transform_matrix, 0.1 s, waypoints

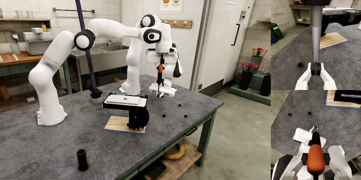R 441 280 346, 1 -1 -100, -71 -70 0, 34. L 437 292 129, 33 -91 -27, -94 -34 0, 1. Camera 1133 -550 649, -69 60 -41, 65 76 2
right matrix: 0.700 -0.714 0.007 0.441 -0.714 -0.700 -0.011 0.280 0.013 0.003 -1.000 0.346; gripper: 0.034
left matrix: 0.091 -0.941 0.325 0.437 -0.254 -0.337 -0.907 0.292 0.963 0.000 -0.269 0.129; gripper: 0.001

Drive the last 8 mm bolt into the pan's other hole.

right matrix: 0.565 -0.825 0.008 0.441 -0.825 -0.565 -0.007 0.281 0.010 -0.003 -1.000 0.345; gripper: 0.024
left matrix: 0.090 -0.941 0.326 0.437 -0.252 -0.338 -0.907 0.292 0.964 -0.001 -0.268 0.129; gripper: 0.000
